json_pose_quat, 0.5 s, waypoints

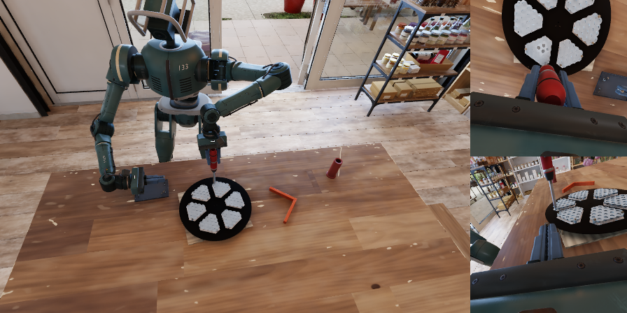R 472 -12 99, -23 96 -13, 97 23 0, 2. L 441 209 197, 26 6 -96, 24 -97 0, 30. Base. Camera 1100 282 983, -66 1 -75, -2 100 4
{"right": {"position": [0.472, -0.012, 0.099], "rotation": [0.518, -0.464, -0.590, -0.409], "gripper": 0.002}, "left": {"position": [0.441, 0.209, 0.197], "rotation": [0.016, -0.984, -0.120, -0.133], "gripper": 0.030}, "base": [0.000, 0.000, 0.000]}

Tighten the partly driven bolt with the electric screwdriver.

{"right": {"position": [0.473, -0.011, 0.099], "rotation": [0.519, -0.465, -0.590, -0.408], "gripper": 0.000}, "left": {"position": [0.441, 0.209, 0.195], "rotation": [0.018, -0.984, -0.125, -0.129], "gripper": 0.000}}
